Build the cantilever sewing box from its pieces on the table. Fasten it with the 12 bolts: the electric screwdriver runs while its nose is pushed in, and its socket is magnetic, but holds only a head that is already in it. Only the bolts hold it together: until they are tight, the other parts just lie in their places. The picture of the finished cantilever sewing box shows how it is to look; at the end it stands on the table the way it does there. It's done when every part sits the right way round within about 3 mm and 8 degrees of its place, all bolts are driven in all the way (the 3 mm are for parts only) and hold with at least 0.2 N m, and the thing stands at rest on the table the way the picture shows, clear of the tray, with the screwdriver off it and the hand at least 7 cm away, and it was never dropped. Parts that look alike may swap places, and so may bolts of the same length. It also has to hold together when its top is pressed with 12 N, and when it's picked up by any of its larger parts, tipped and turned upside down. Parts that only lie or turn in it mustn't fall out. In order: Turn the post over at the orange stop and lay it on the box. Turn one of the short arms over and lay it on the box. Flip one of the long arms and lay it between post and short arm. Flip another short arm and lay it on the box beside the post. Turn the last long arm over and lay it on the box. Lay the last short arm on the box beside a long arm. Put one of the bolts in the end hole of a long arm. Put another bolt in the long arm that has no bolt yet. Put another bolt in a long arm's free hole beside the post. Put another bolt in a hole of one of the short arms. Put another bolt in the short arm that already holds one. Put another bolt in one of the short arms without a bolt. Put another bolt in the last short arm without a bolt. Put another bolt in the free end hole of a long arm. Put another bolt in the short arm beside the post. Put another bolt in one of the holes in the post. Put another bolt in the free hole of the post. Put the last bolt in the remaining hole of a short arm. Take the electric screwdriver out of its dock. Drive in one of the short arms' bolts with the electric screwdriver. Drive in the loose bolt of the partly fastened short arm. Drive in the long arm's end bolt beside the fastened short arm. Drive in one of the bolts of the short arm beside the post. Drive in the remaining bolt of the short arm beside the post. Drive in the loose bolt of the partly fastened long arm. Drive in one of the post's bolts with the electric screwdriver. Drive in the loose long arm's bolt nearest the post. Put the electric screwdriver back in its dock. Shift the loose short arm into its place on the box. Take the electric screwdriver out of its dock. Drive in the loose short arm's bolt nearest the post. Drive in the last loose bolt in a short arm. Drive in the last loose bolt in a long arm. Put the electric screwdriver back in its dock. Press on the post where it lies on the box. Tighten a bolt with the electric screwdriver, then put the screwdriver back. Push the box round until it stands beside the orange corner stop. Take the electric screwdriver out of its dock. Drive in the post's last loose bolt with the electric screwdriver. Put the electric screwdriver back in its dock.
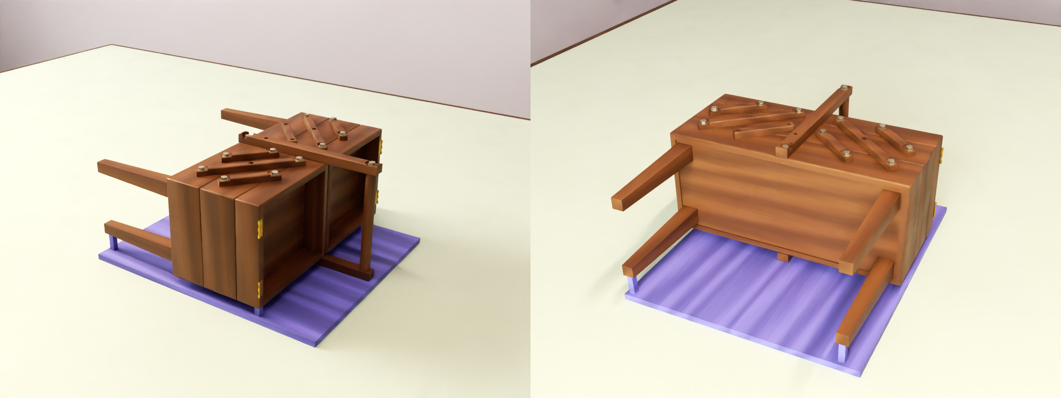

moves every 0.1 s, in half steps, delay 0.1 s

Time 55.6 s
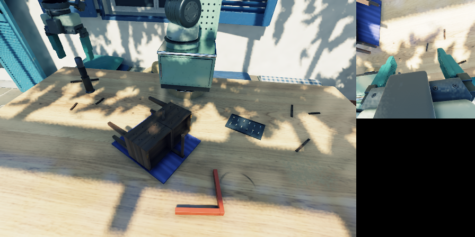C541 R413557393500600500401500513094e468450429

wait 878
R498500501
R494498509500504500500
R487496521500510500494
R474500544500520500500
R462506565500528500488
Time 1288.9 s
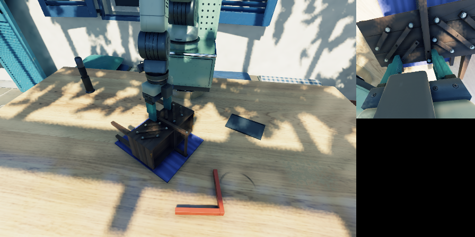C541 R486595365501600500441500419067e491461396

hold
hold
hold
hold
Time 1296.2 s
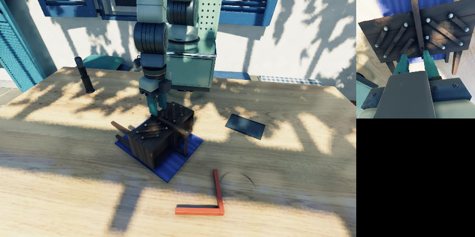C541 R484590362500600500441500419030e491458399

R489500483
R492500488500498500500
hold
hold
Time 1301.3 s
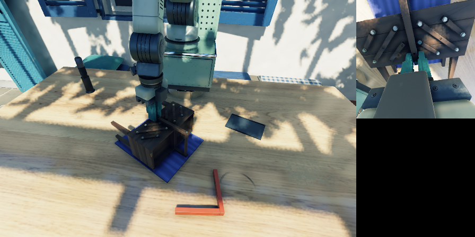C541 R482595359499600500442499418011e490462394

hold
hold
hold
hold
hold
hold
hold
hold
hold
hold
hold
hold
hold
R500498500
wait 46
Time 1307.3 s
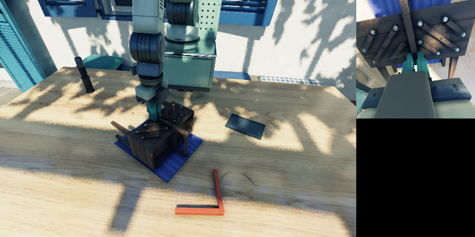C541 R482595359500600500442500418011e490462394

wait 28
R500496500
hold
hold
hold
R500494500
hold
hold
hold
hold
hold
hold
hold
hold
hold
hold
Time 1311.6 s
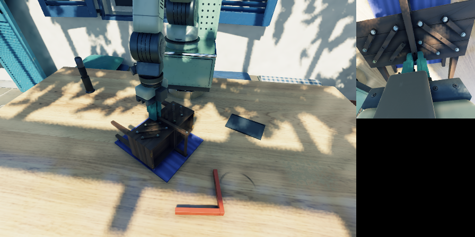C541 R482594359499600500442500419011e490462394

hold
hold
hold
hold
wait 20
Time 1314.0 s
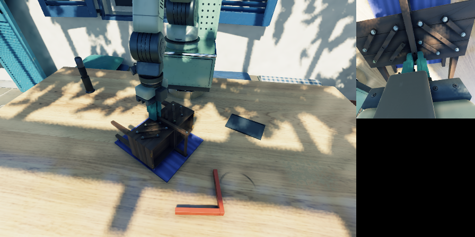C541 R482594359500600500442500419011e490462394

hold
hold
hold
hold
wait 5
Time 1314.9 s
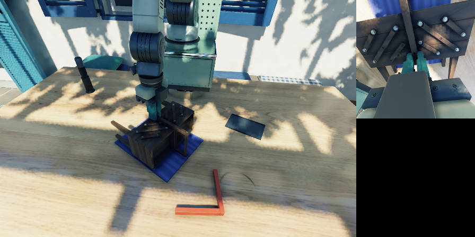C541 R482594359500600500442500419011e490462394

hold
hold
hold
hold
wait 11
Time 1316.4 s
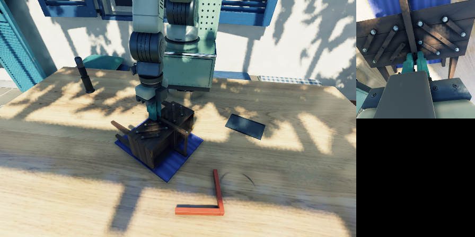C541 R482594359500600500442500418011e490462394

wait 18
R500498500
hold
R502500499
R502500499
R502502499
R502502499500500500515
R502500499500500500509
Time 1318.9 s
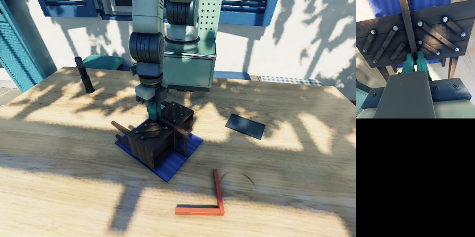C541 R482595359500600500442500419011e490462394

hold
hold
hold
hold
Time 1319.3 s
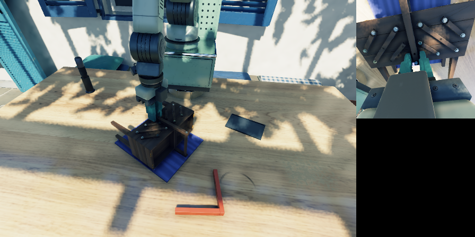C541 R482594359500600500442500419020e490462394

hold
R500498500
R500492500
R500486500
R500482500
R502480499
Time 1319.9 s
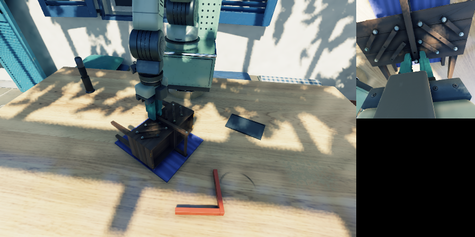C541 R482593359500600500442500419020e490461395

R507480496
R519484485
R533490473
R549494465500502500500
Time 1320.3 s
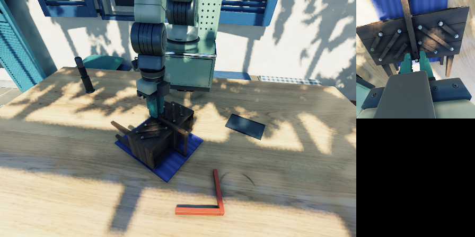C541 R485589357500600500442500419020e492459397

R559498458
R562500456
R562500456500502500500
R564498455
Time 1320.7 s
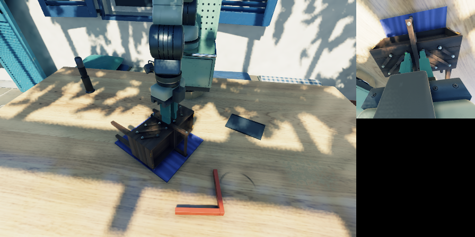C541 R497588349500600500441500419020e499461394

R557500459
R544504468499502498500
R530506477
R515508490
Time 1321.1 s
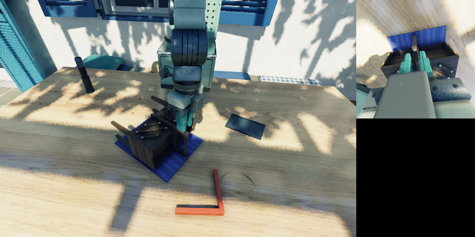C541 R507589341500600500440500420020e506464390

R505506497
hold
hold
hold
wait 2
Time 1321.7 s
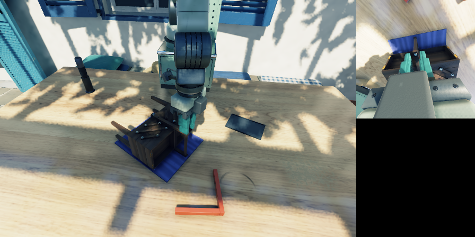C541 R509590340500600499440500420020e506465389

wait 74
R500500500500502500503
R500502500500508500500
R500504500500516500495
R500508500500526500500
R501510502500532500489
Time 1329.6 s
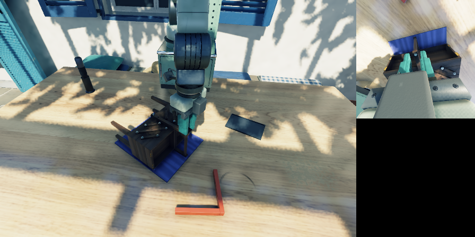C541 R509590340500600499434500425019e507466389

R499512503500532500500
R499510503500526500500
R500506500
R500504500500504500500
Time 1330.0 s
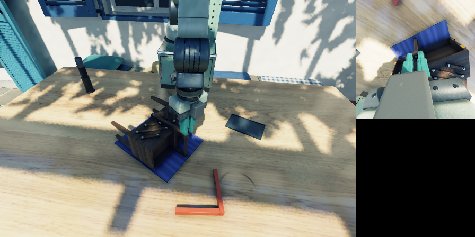C541 R509592341500600499420500440012e509467388

hold
R500502500
R500502500
hold
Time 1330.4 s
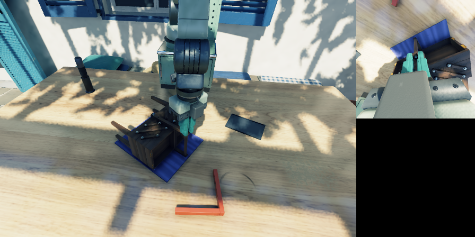C541 R508593341500600499420500441012e509467388

R500502500
hold
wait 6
R500500500500500500488
hold
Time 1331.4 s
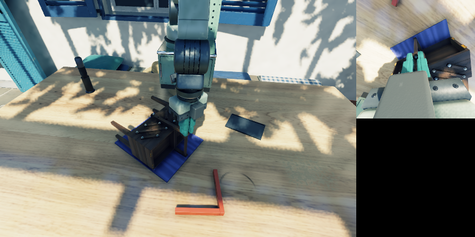C541 R508593341500600500420500440012e509467387

hold
hold
hold
hold
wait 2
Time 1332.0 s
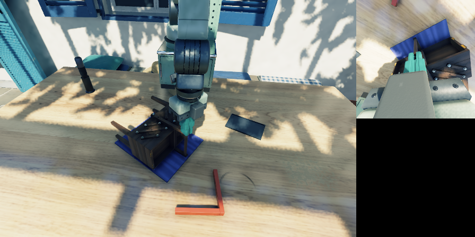C541 R508593341500600500420500440005e509467387

hold
hold
hold
hold
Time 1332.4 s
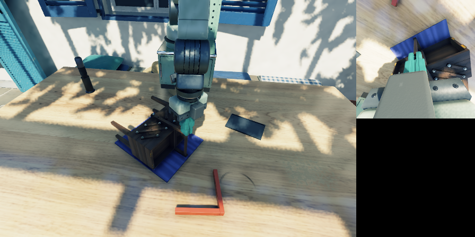C541 R508593341500600500420500440005e509467387

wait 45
R500500500500498500500
R500500500500494500500
R500500500500488500500
R500500500500486500500
R500502500500486500500
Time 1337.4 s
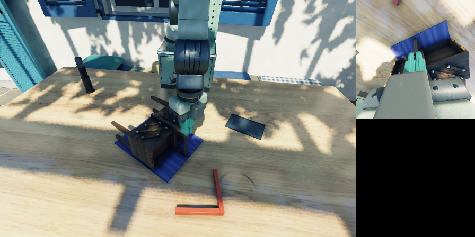C541 R508593341500600499423500436005e509467387

R500502500500486500500
R500502500500486500500
R500502500500488500500
R500502500500492500500
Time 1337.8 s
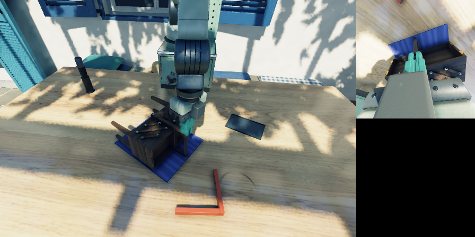C541 R508593341500600499429499429005e508467387

hold
hold
hold
hold
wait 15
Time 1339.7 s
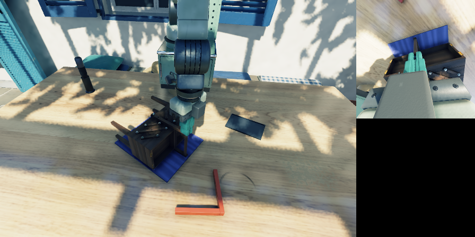C541 R508593341500600499431499428005e508467387

hold
hold
hold
hold
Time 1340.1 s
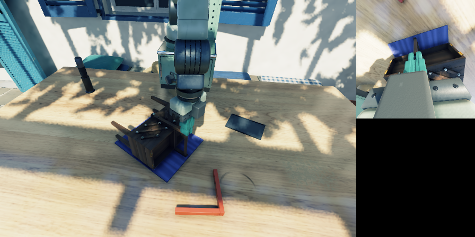C541 R508593341500600499431499428005e508467387

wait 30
R500502500500500500514
R500502500500500500507
hold
hold
hold
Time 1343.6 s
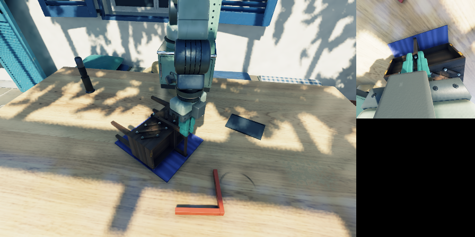C541 R508593341500600499431499428012e508467387

R500498500
R500494500
R500488500
R498482501500500500504
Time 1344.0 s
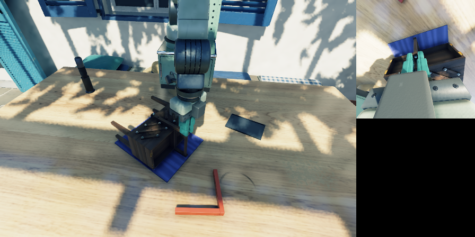C541 R508593341500600500431499428012e508467388

R493478507500502500500
R481476518500504500500
R460468534500508500500
R442462549500512500503
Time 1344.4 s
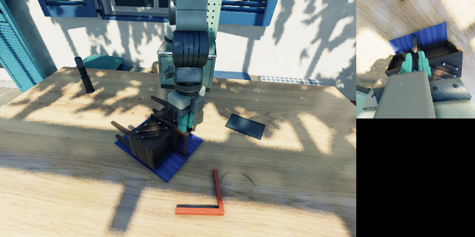C541 R507588342500600499430499429016e507464391

R427464559500516500500
R423472564502518499503
R419478569502518499500
R420480571500516500504
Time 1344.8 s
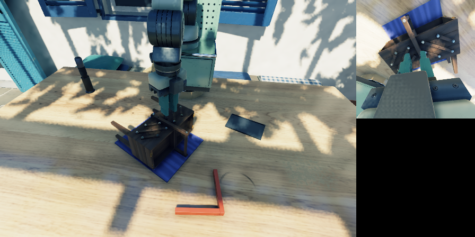C541 R492581354500600499423500436022e499456400

R419482569500516500500
R419482569501518502503e473478542
R417484570501518502500
R416484572500518500504
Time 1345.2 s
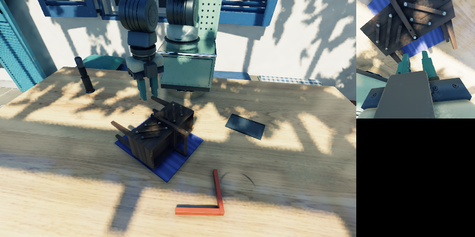C541 R476578368500600499416500446029e492451410

R416486572502518499500
R416486572500518500503
R417488570501518502500
R418488568501518502503
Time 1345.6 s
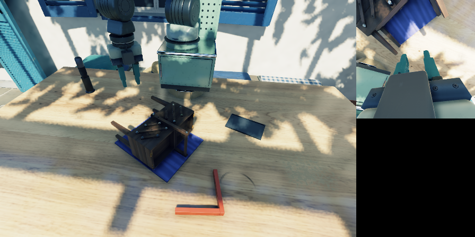C541 R458575383500600499410500457036e485448419

R416488572503518501500
R417490570500518500504
R417492570500518500500
R417494570500518500503
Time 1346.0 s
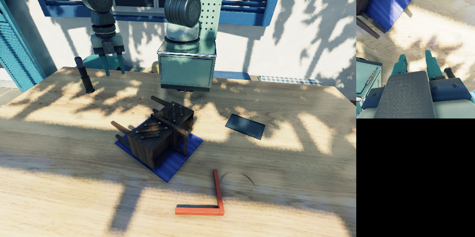C541 R441572397500600500405500469043e478447426

R417494570501518502500
R416494572501518502504
R418496568500518500500
R414496570500518500503
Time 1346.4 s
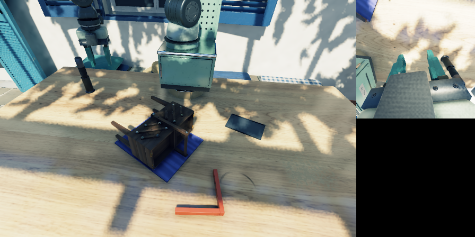C541 R424571412500600500402500482050e471448431

R417498570500518500500e456518510
R416500572501518502504
R416504572501518502500
R417506570500518500503
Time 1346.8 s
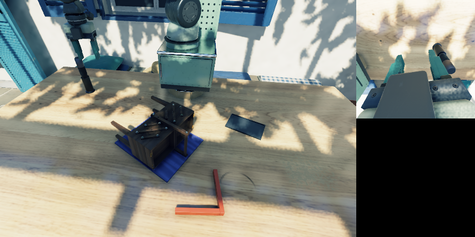C541 R406570426500600500400500495057e461452434

R419510569500518500500
R424514566501516502500
R436520555501514502500
R451522542500510500500
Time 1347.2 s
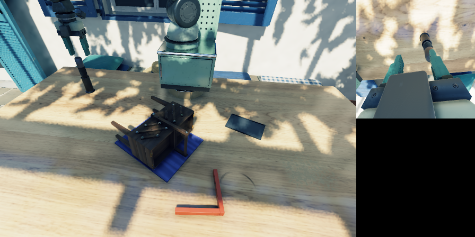C541 R389572440500600500400500507060e450458438

R469520526500506500500
R485514513500504500505
R493508504
hold
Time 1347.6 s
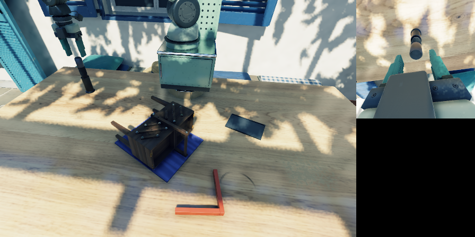C541 R382576447500600500401500513060e443464440

R500500500501500502497
hold
hold
hold
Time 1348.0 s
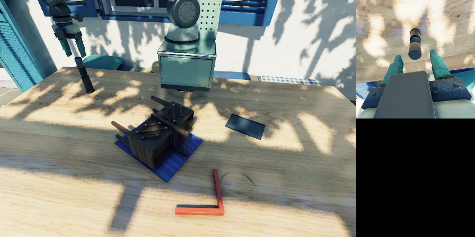C541 R382576447500600500401500513062e443464440

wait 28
R500502500500500500503
R502508499
R502518499500500500493
R500536500
R500552500500500500483
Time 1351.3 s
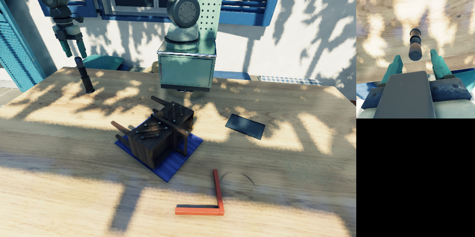C541 R382578447499600500401499513065e442464440

R501562497
R501564497500500500496
R500556500
R499544503
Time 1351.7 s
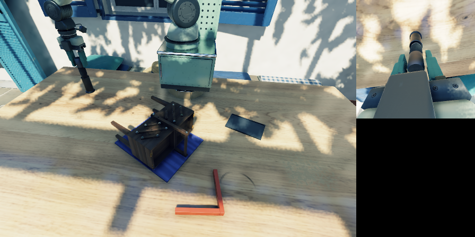C541 R382590446500600500401500513044e437471439

R500526500
R500514500
R500504500
hold
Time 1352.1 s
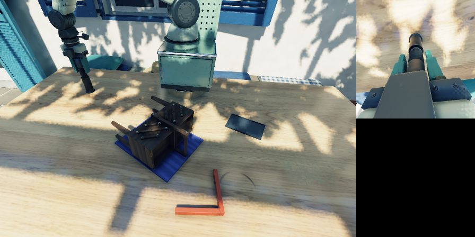C541 R382596447500600500401500513044e434474440

R500500500500500500460
R500500500500500500460
R500500500500500500460
R500500500500500500460
R502500499499500498490
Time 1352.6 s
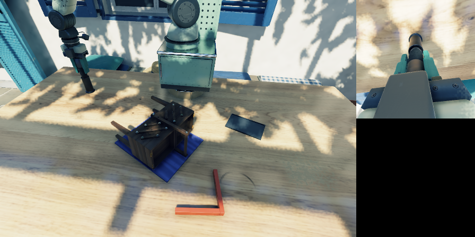C541 R382597447499600500401499513032e433475440

R502500499499500498490
R502500499500500500490
hold
hold
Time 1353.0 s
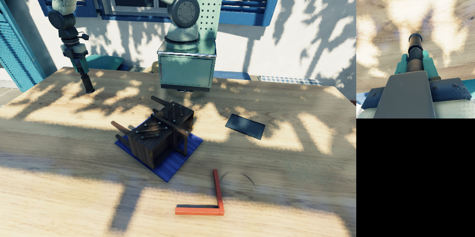C541 R382597447500600500401500513032e433475440

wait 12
R502498499
R502494499
R502484499
R500468500
R497448499
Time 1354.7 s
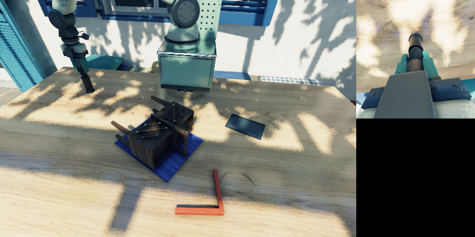C541 R382596447500600500401500513032e434474440

R497432499
R500422500
R503414498500498500500
R512418492500496500500
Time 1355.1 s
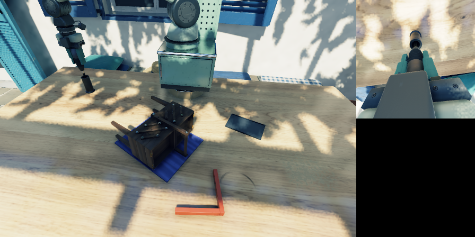C541 R382583446500600500401500513032e440467440

R528428477500494500500
R545438463500490500500
R562454449499486498500
R571462437499482498500
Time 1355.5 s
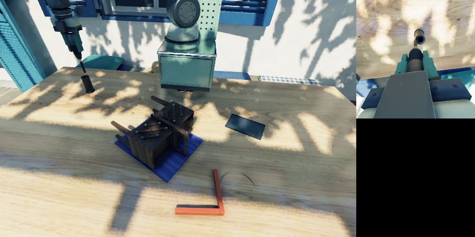C541 R387568442499600500400499509032e451457439

R578470433500480500500
R578474433500480500500
R581478433500482500500
R581480433499482498500
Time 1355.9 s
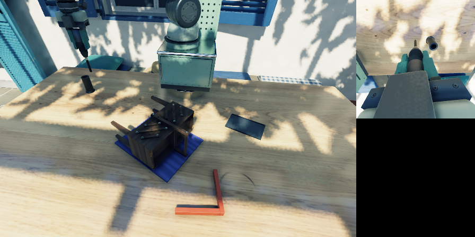C541 R403561429499600500400499495032e464449437

R581482431499480498500
R581484431502480499500
R579486432502482499500
R581486431500482500500
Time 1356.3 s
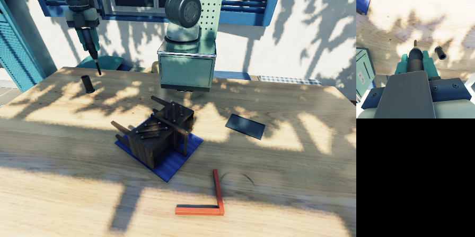C541 R420558415499600500402500482032e476444437

R579484432499480498500
R579484432499480498500
R582488428500480500500
R580490429500482500500
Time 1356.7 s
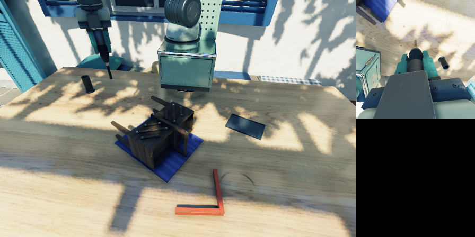C541 R436555401500600500405500468032e485442437

R581490431499480498500
R579490435499480498500
R579490435500482500500
R581492431500482500500
